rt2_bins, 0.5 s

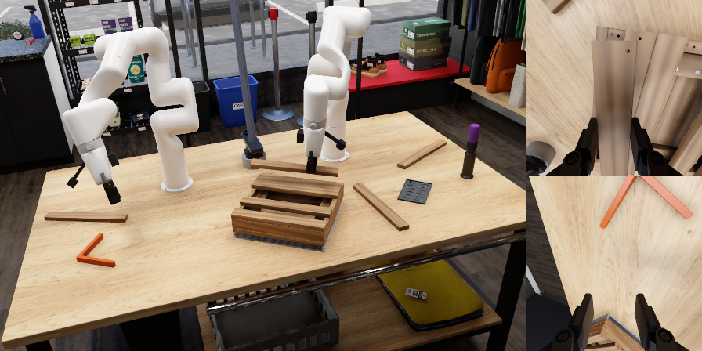R 396 -536 196, 32 22 -92, -94 -6 -34, 48. L 370 123 164, -8 -4 -100, 89 -45 -6, 37. Camera 1753 -375 946, -85 20 -49, 26 96 -6

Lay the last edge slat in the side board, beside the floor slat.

0 73 62 102 120 151 100 108 120 144 106 135 115 106 176
